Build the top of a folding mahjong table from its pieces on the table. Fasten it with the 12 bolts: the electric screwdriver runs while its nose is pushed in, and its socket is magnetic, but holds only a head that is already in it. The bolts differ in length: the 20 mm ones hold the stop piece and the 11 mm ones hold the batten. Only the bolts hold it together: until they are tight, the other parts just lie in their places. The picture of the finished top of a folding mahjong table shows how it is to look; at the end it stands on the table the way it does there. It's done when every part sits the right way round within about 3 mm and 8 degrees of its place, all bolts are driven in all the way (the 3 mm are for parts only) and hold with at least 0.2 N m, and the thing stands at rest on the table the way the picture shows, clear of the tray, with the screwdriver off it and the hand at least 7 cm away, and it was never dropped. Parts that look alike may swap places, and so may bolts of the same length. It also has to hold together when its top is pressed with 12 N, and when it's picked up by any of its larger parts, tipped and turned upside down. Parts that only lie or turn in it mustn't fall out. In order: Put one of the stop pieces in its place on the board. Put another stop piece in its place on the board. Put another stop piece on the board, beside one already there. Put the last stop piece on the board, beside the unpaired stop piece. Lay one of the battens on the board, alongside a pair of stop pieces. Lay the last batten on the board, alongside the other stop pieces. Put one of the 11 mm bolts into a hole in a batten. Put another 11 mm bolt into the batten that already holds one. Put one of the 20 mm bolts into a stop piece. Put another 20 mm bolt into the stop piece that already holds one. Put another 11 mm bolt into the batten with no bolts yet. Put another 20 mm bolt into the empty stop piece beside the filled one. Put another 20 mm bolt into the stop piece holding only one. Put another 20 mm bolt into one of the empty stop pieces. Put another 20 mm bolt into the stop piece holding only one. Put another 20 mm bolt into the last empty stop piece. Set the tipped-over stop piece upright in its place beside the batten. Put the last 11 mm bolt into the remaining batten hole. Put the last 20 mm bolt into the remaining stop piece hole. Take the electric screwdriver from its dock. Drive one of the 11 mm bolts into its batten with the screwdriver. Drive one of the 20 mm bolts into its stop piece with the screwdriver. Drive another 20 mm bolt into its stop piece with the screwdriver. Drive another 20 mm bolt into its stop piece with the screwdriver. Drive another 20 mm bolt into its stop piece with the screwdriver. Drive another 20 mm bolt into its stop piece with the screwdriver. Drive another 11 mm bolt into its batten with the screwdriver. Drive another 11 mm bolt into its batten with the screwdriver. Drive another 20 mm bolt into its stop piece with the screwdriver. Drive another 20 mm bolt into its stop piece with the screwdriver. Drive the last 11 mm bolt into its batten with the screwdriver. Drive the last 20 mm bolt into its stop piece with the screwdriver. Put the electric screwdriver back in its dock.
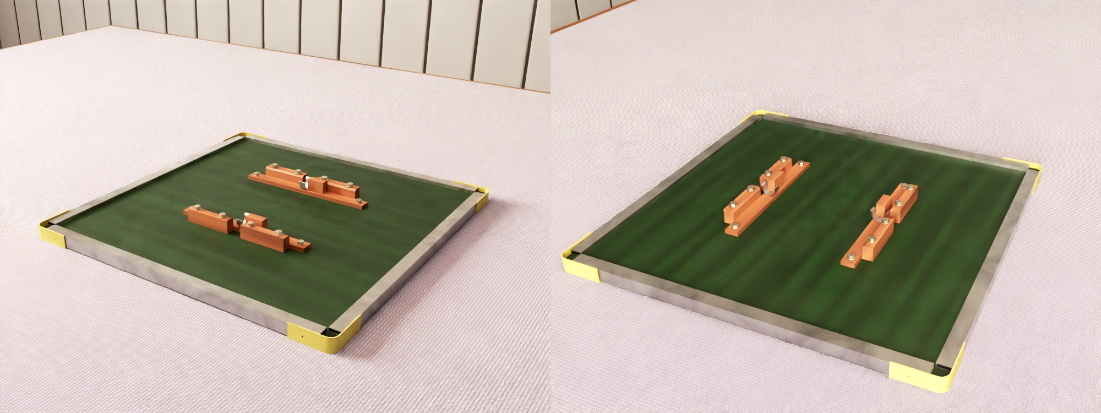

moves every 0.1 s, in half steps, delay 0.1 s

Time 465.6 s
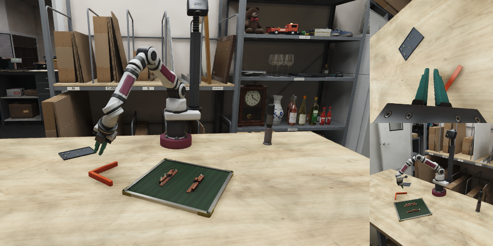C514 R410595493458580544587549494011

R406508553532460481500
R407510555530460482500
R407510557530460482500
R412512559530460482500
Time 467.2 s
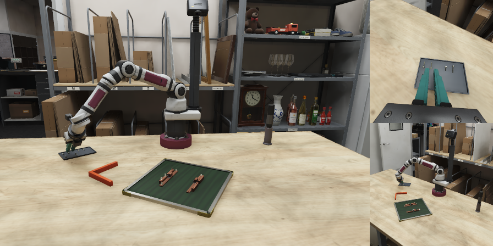C514 R369604520452571552574500568011

hold
hold
hold
hold
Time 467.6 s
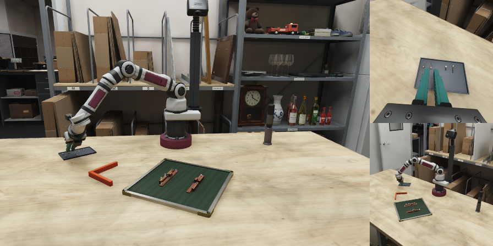C514 R369604520452571552574500568011

hold
hold
hold
hold
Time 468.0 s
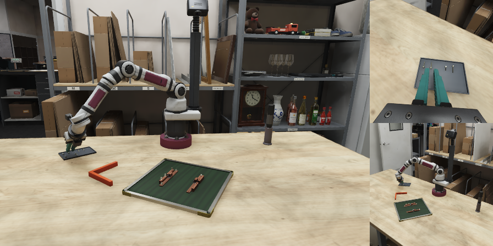C514 R369604520452571552574500568011

hold
hold
hold
hold
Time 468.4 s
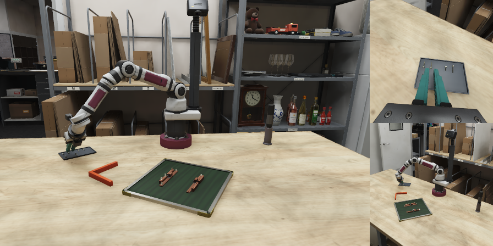C514 R369604520452571552574500568011

R498500501
R492502507
R484506514500502500500
R481508519500504500500
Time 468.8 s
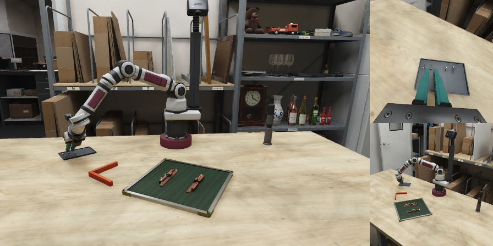C514 R368605521452571552574500568011

R482510517501506502500
R489514512
R494514506
R498512501500500500500
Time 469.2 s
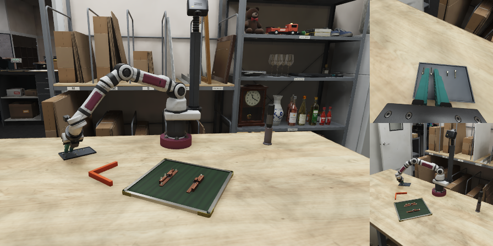C514 R365607524453570554576500565011

R500508500500500500489
R500504500
hold
hold
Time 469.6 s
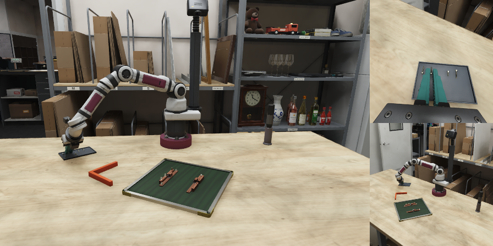C514 R365608524453570554576500565006

hold
hold
hold
hold
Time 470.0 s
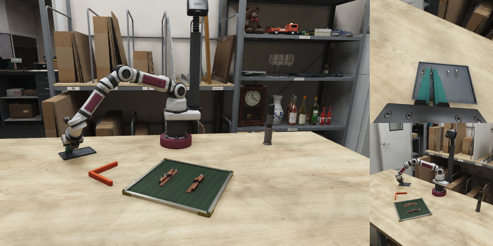C514 R365608524453570554576500565006

hold
hold
hold
hold
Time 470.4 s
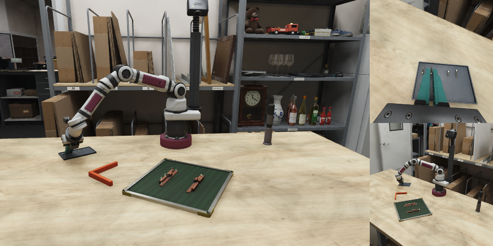C514 R365608524453570554576500565006

hold
hold
hold
hold
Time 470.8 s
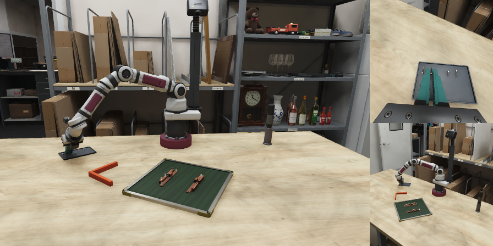C514 R365608524453570554576500565006

hold
hold
hold
hold
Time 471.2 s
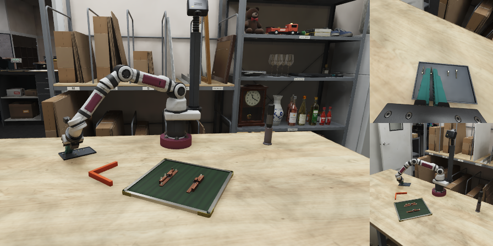C514 R365608524453570554576500565006

hold
hold
hold
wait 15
R503484497499500498500
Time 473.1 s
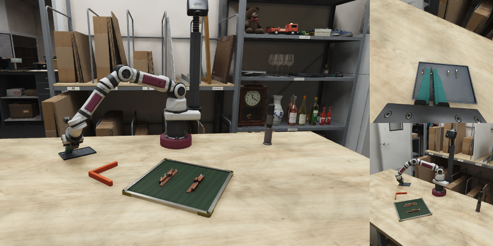C514 R365608524453570554576500565006

R508466491496498495500
R526458472492496488500
R546460455489494480500
R565464442488492477500
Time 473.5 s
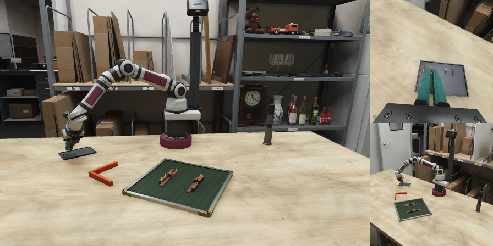C514 R369602521456575550574499567006

R575470435487490475500
R581478433487490475500
R585482433487492473500
R588484435485492473500
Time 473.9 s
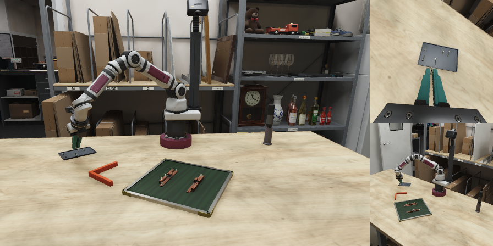C514 R384596507465585540569494572006

R589486438485492473500
R592488441485490473500
R593488445486490471500
R595490449486490471500
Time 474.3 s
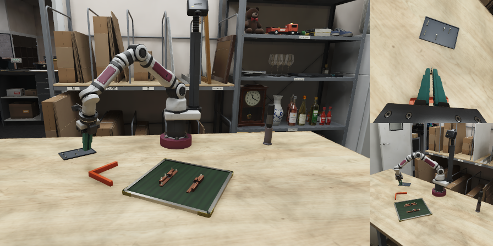C514 R402593495478593529562490578006

R595492451484490472500
R598494454484490472500
R601494455484490472500
R602498459483490470500
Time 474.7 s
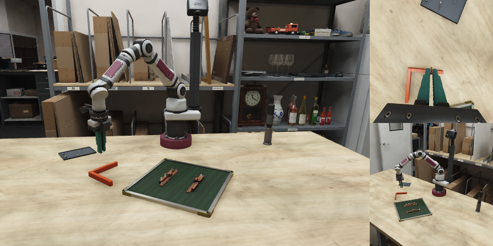C514 R421591485494598518554488583006

R602500464483490470500
R600500466483490468500
R602500470483488468500
R604502471483488468500
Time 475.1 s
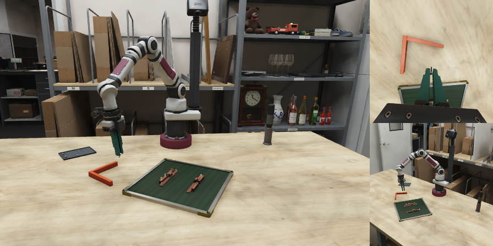C514 R441591478513599507545488588006

R605502473483488468500
R606504477480488467500
R605508479480488465500
R600512483482488466500
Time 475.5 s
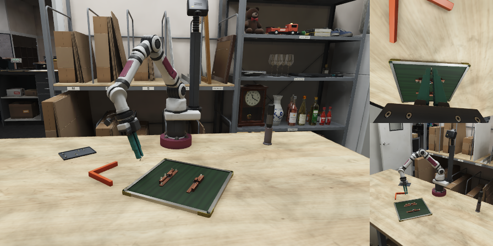C514 R462592473533594497535491593006

R593516488483488468500
R582518491483490470500
R567520492485492473500
R547522495487494479500
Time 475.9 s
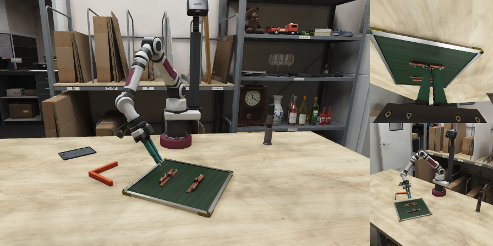C514 R480595470553584490526495597006

R531524498490494482500
R517516501494496489500
R506506500
hold
